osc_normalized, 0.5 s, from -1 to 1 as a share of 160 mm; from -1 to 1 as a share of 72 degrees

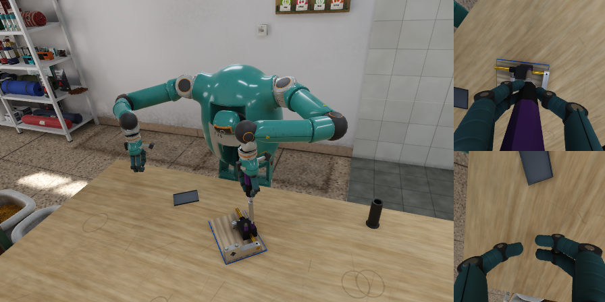R 370 -331 161, 0 0 -100, 94 34 0, 17, tips 0 -18 130, 12 16 130, -12 16 130. L 455 210 228, -2 1 -100, 71 70 -1, 16, tips 0 16 145, 12 -15 146, -12 -19 146. Base. Camera 1220 502 906, -77 -37 -53, -38 92 -9

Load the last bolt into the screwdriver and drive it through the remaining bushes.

[-0.002, -0.001, 0.000, 0.000, 0.000, 0.000, 0.73, 0.000, 0.000, 0.000, 0.000, 0.000, 0.000, 0.000, 0.000, 0.000, -0.005, -0.005, -0.019, 0.000, 0.000, 0.000, 0.98, 0.000, 0.000, 0.000, 0.000, 0.000, 0.000, 0.000, 0.000, 0.000, 0.000, 0.000, 0.000]
